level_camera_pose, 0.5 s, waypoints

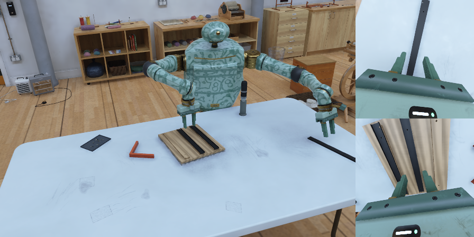R 21 766 1414, 2 100 1, -91 2 -42, 41. L 729 813 1340, 18 94 -30, -85 0 -52, 45. Base. Camera 893, -2 46 89, 100 5 0
R505691604502600501409502458041 L682703585518594470415500448045 B500500500

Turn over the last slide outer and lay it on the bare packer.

R505691603 L682719584518594471414500448045
